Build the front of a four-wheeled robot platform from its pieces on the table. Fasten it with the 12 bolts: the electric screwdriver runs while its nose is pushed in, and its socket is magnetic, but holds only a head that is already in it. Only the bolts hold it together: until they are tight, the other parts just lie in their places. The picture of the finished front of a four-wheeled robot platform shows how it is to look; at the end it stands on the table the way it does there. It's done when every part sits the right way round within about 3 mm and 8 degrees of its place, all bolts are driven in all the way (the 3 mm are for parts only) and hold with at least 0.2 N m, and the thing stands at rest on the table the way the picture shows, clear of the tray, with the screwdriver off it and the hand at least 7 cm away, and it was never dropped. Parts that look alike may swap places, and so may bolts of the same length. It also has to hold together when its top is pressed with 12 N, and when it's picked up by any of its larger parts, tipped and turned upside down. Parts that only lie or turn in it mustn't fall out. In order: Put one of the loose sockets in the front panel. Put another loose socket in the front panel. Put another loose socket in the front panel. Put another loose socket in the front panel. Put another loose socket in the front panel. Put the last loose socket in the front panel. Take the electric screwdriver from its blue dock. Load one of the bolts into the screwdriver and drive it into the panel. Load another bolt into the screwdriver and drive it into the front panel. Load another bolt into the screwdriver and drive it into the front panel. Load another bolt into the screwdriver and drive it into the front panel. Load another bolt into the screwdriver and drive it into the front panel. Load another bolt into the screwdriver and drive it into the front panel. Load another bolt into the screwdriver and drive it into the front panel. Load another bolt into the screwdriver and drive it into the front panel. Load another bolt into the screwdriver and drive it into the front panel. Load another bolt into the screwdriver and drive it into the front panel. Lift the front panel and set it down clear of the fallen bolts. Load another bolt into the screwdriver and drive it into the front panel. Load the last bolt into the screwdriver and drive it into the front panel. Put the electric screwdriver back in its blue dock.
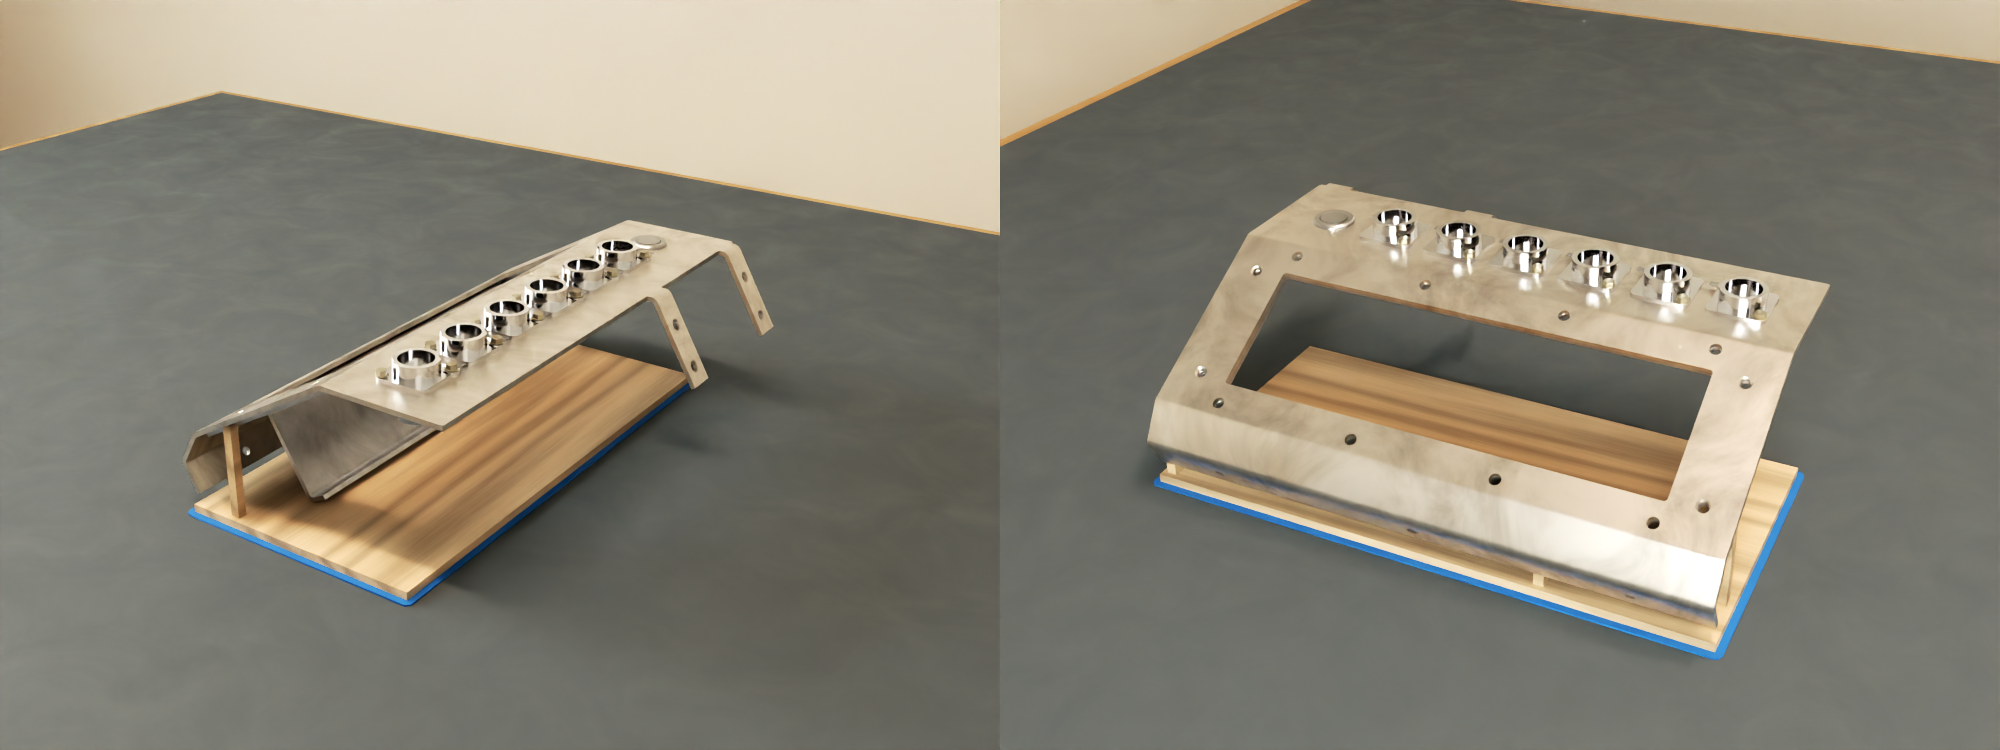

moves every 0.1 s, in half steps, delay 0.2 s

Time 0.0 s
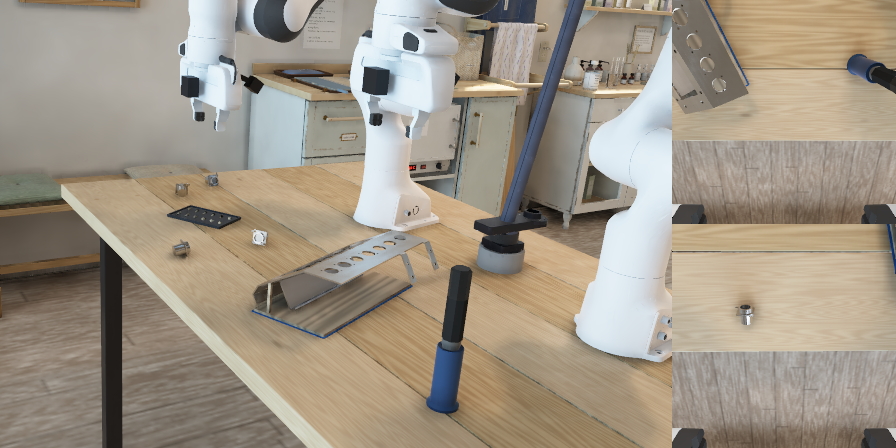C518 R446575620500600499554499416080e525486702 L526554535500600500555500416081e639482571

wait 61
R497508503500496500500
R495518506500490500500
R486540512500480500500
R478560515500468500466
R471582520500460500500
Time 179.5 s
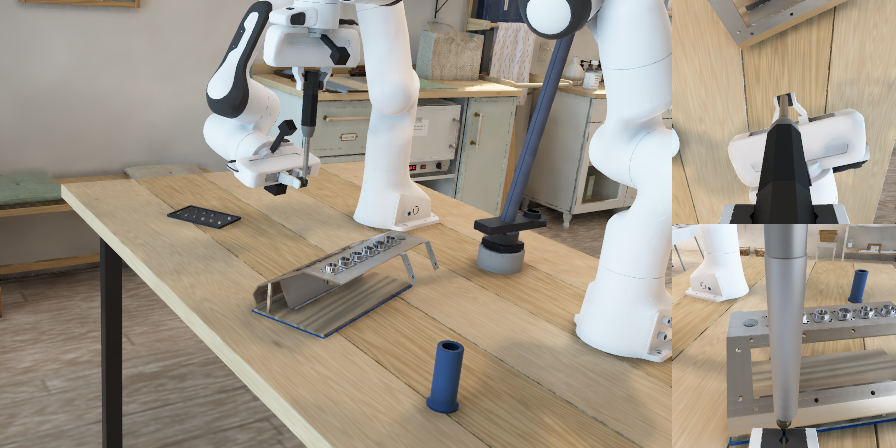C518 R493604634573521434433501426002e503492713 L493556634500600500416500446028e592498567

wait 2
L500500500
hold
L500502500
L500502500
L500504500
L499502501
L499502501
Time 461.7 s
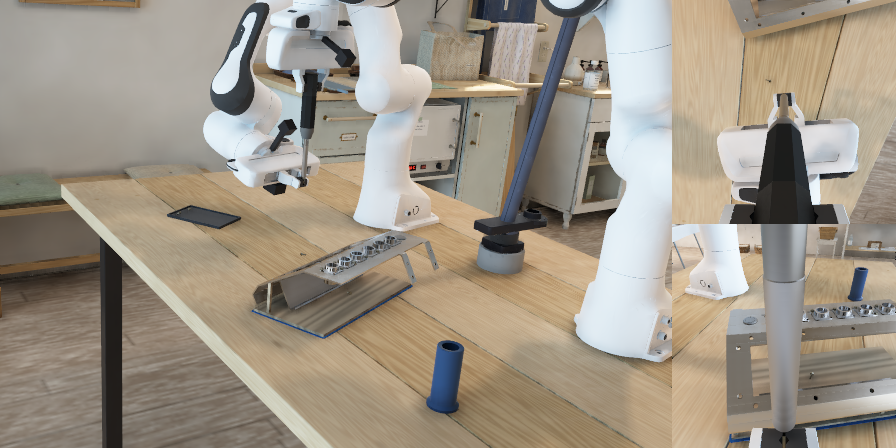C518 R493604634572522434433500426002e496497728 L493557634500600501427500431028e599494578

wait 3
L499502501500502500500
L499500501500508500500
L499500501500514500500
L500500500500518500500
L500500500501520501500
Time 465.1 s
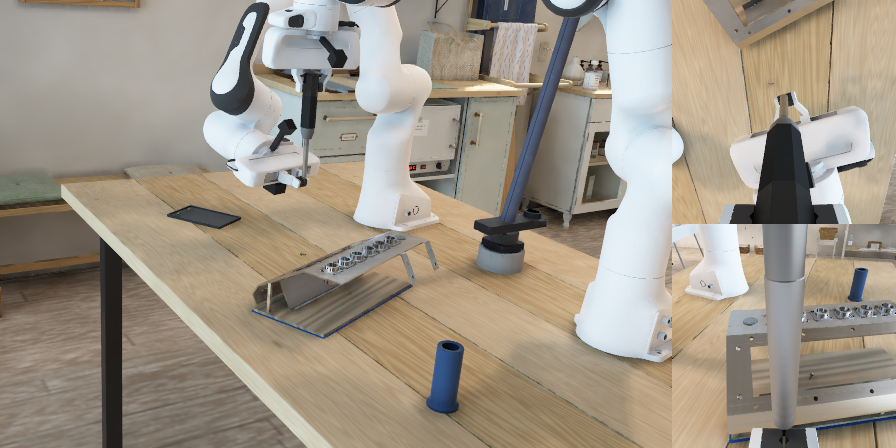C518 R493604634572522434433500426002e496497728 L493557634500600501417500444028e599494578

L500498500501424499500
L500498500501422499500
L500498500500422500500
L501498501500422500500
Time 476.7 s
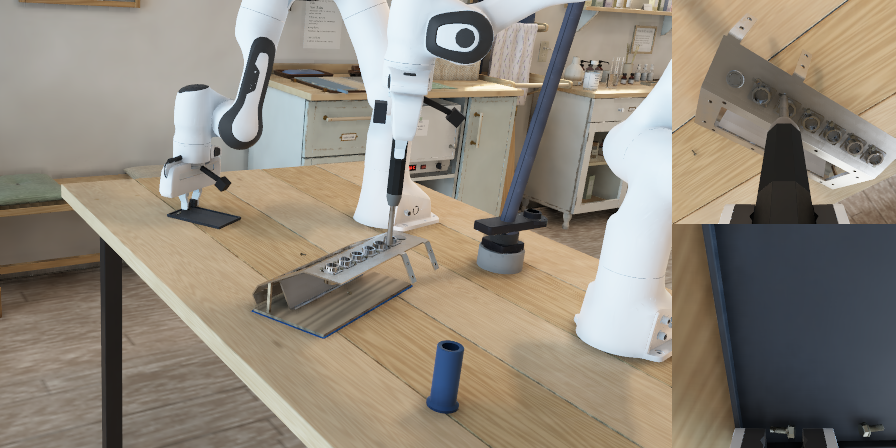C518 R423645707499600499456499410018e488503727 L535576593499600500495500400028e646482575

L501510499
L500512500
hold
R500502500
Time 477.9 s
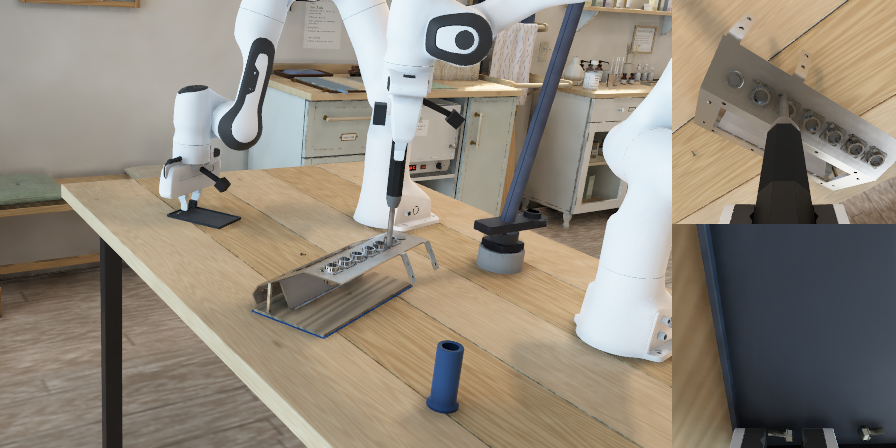C518 R423645707499600499456499410018e488503727 L535576592500600500495500400028e646482575

hold
R500500500
R500502500 L500512500
hold
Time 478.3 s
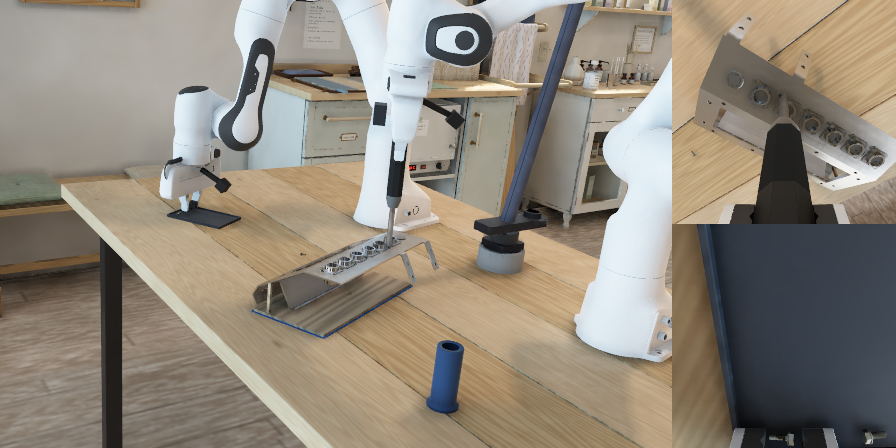C518 R423646707499600499456499410018e487503727 L535577592500600500495500400028e646482575

hold
hold
hold
hold
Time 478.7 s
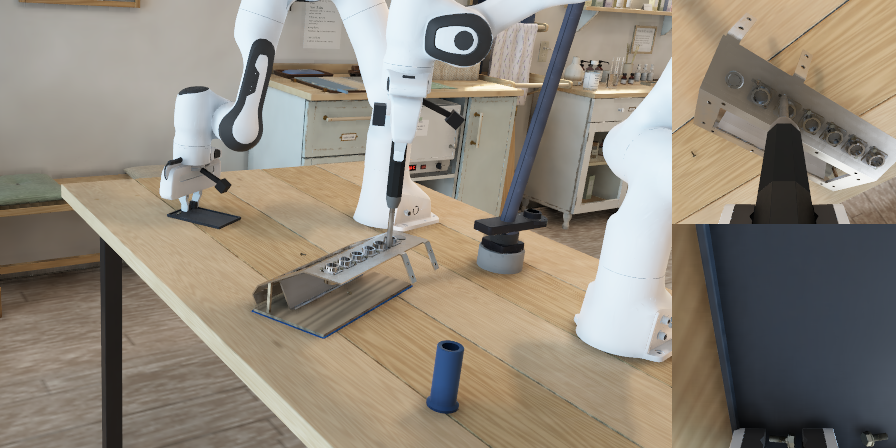C518 R423646707499600499456499410018e487504727 L535577593500600500495500400028e645482575

hold
L501512499
hold
R500500500501500499497
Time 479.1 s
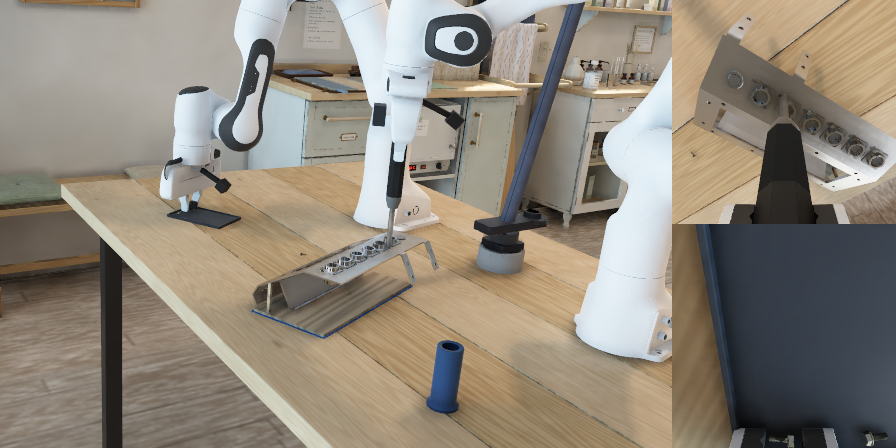C518 R423646707499600499456499410018e487504727 L535577593500600500495500400028e645482575

L503510500500502503500
L503512500
R500500500500500500497
hold
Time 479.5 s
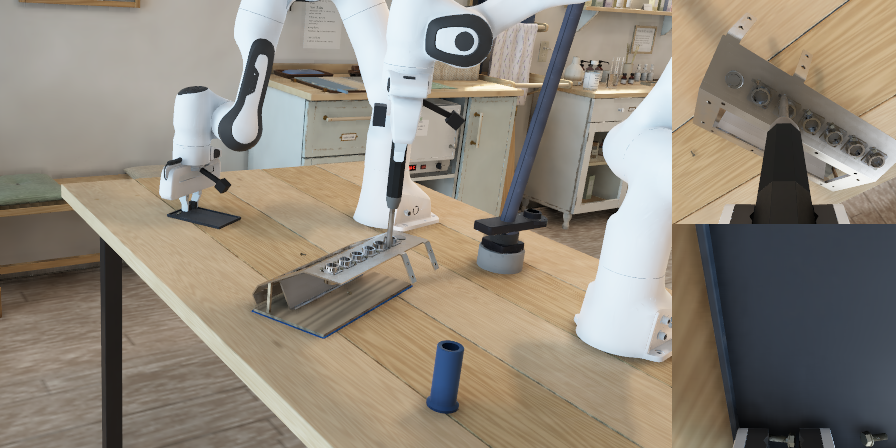C518 R423646707500600500456500410015e487504727 L535577592499600500495500400028e646482575

R500500500500500500497
hold
R500500500500500500497
hold
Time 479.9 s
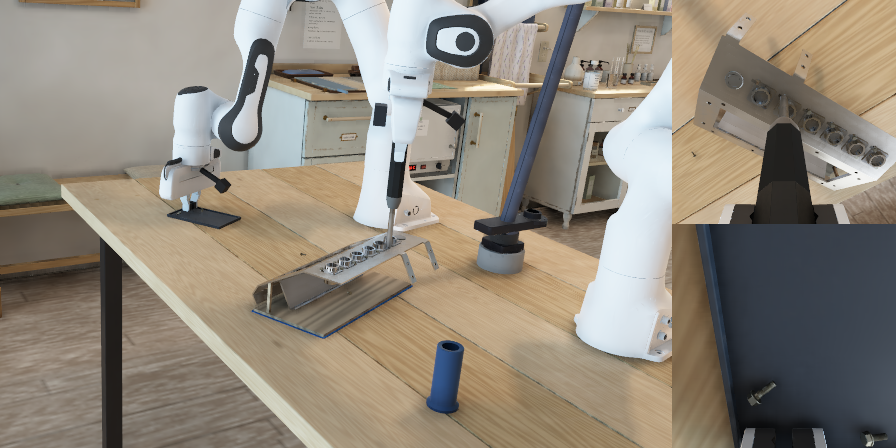C518 R423646707500600500456500410009e487504727 L535577592499600500495500400028e646482575

hold
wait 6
R500500500500500500518
hold
hold
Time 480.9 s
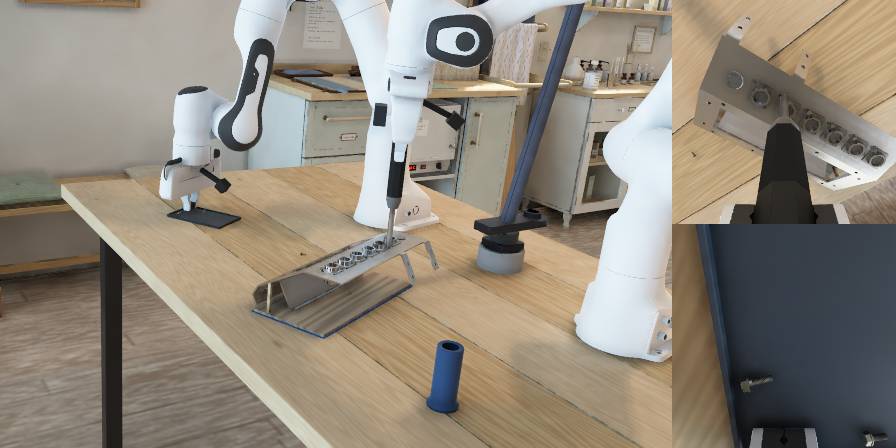C518 R423646707500600500456500410001e487504727 L535577592499600500495500400028e646482575

hold
hold
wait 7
R500494500
R499482499
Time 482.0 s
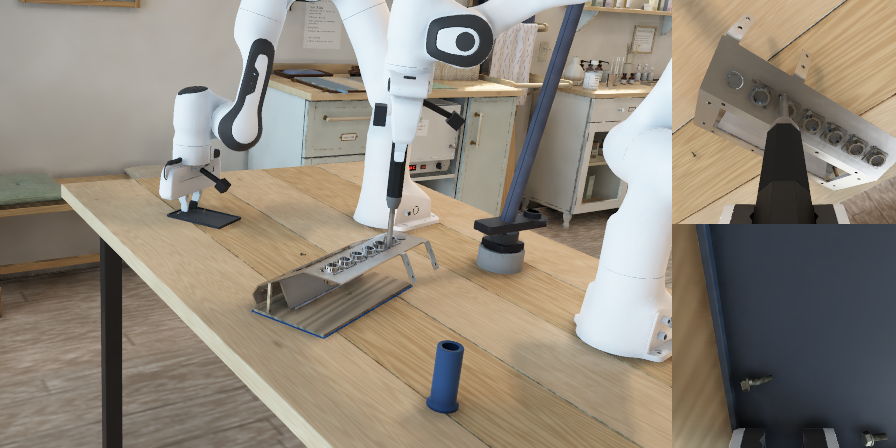C518 R423646707500600500456500410019e487504727 L535577593499600500495500400028e646482575

R503468497500488500500
R511458494500464500500
R519454491500440500500
R524454489500422500500
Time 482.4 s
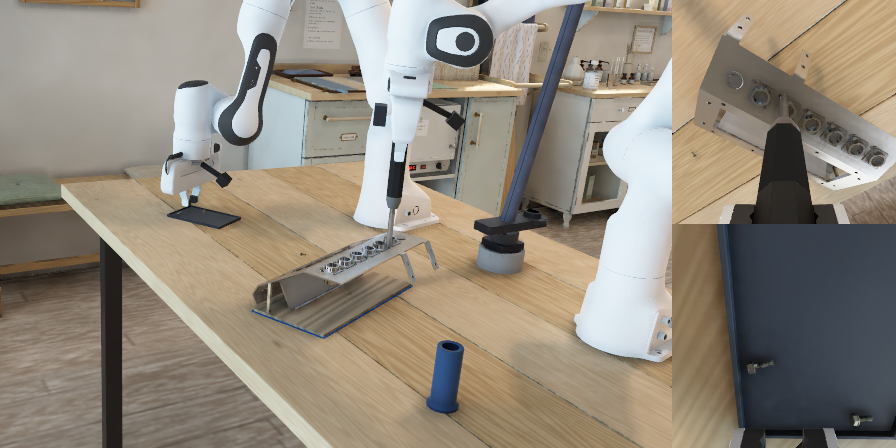C518 R424641707500600500462500407019e490501727 L535577593499600500495500400028e646482575

R526456489499414499497
R525456488499412499500
R524456486500414500497e545474504
R525456488500412500500
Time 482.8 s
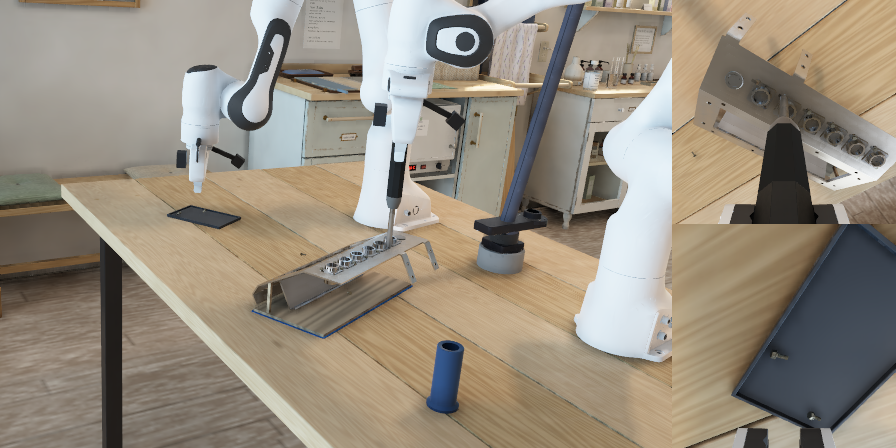C518 R429631704500600499520500402016e499495729 L535577593499600500495500400028e646482575

R524458489500416500497 L500512500
R521460492499422499500
R517468494499436499500
R513478495500456500500
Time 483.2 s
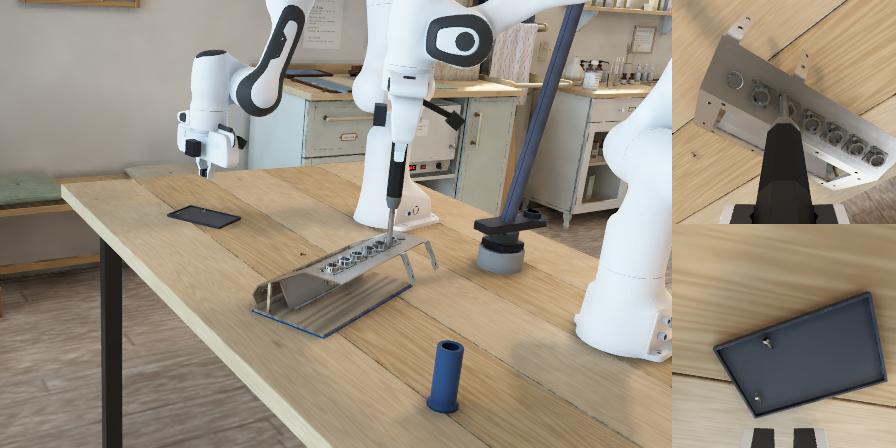C518 R434622702499600500574500433010e510489727 L535577593499600500495500400028e646482575

R508488497501478499500
R503494500501492499500
hold
hold
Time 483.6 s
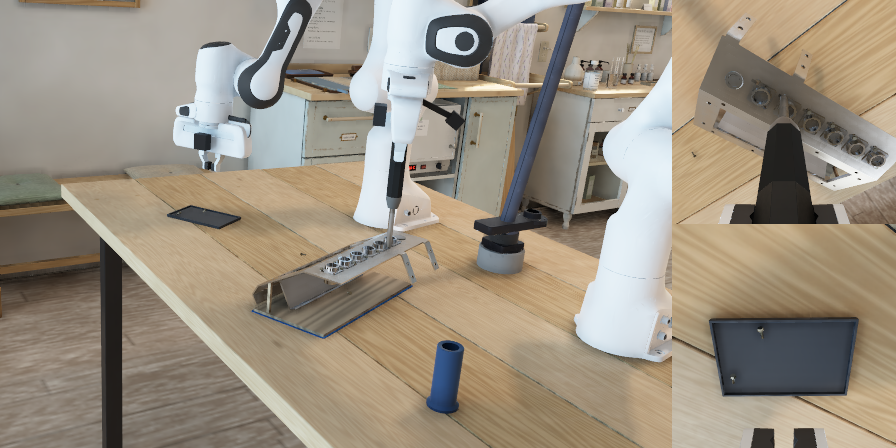C518 R436618701500600500590500457010e517486722 L535577593499600500495500400028e646482575

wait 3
R500502500
R503504500
R503504500e500500492
R503504500
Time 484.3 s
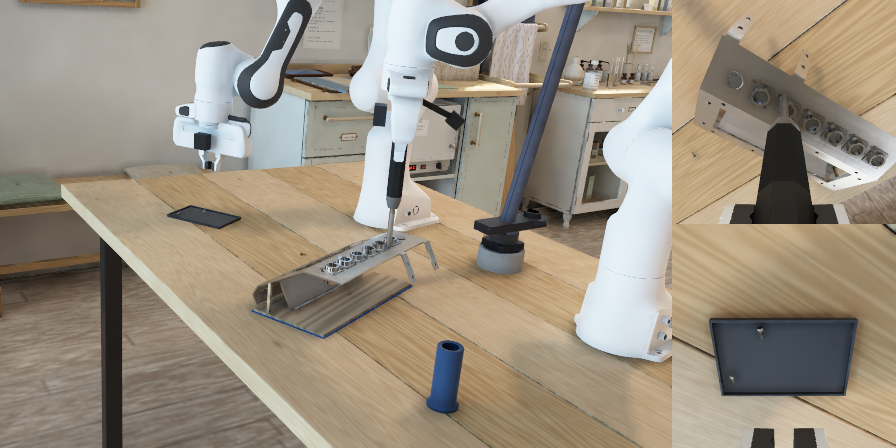C518 R436618701500600500590500457010e517486722 L535577593499600500495500400028e646482575

R501504501501500499500e498500487
hold
R500500500e501500484
hold
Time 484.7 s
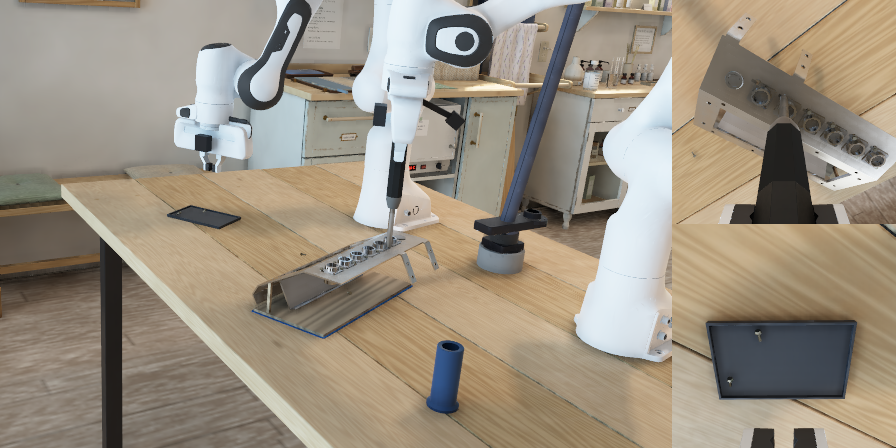C518 R437619701501600500590499457010e516486720 L535577593499600500495500400028e646482575

R500500500e502500486
R499500501
R499496499
R499496499e507498490
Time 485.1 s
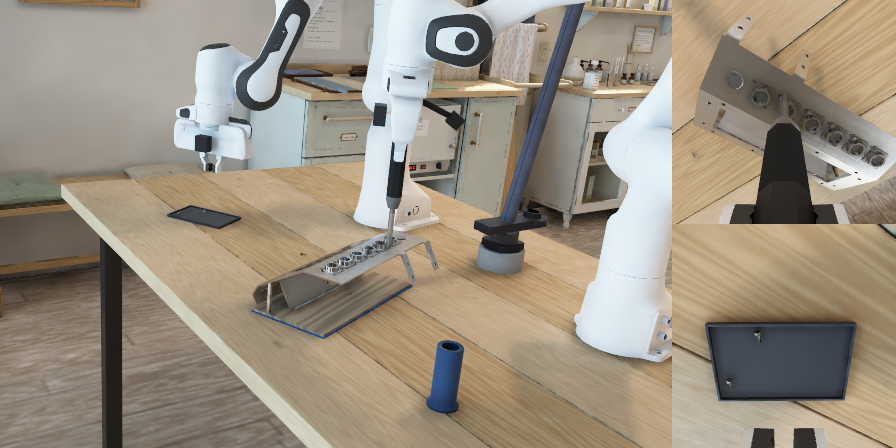C518 R437619701501600500590499457010e517486717 L535577593499600500495500400028e646482575

R499496499
R499496499
R497496500499500501500
hold
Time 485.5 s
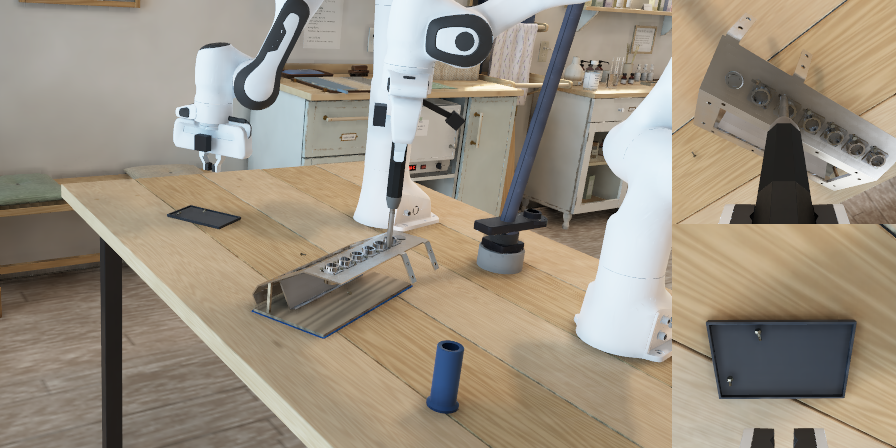C518 R437618701501600500590499457010e517486716 L535577593499600500495500400028e646482575

R500498500
hold
hold
hold
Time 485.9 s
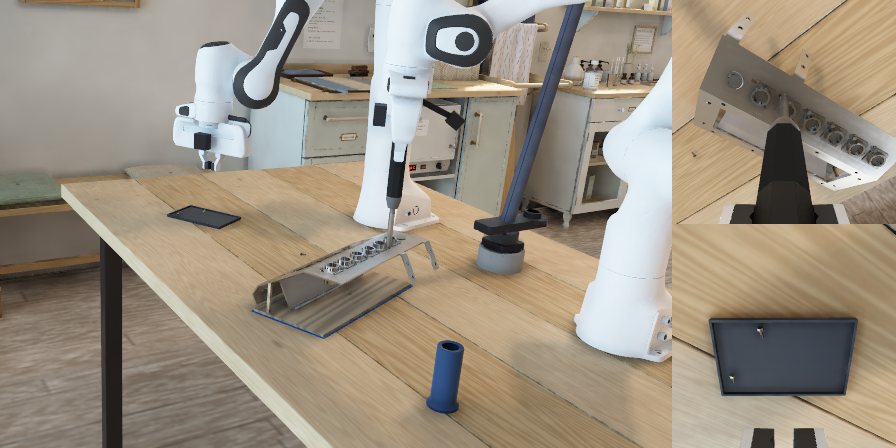C518 R436618701500600499590500457010e518486716 L535577593499600500495500400028e646482575

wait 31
R500504500 L501510499
R496514502501496501500 L501496499
R490528505501494501500 L500480500
R484554512500490500500 L495460506
